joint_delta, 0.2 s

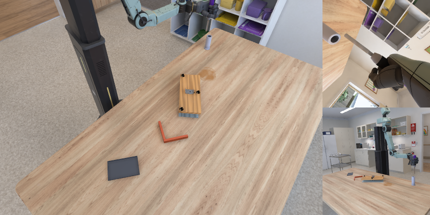R joints -2 13 80 -81 -38 -9, 735 -163 284, 30 -95 -5, 95 30 -5, 0, tips 44 76 123, 27 49 78, 7 48 77, -13 45 71. Torso joints 777. Base. Camera -363 -1012 945, 37 51 -78, 81 -59 0

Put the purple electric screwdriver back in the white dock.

R525507474487523521500t500501499i500507493m500508495r500502497 B500500500
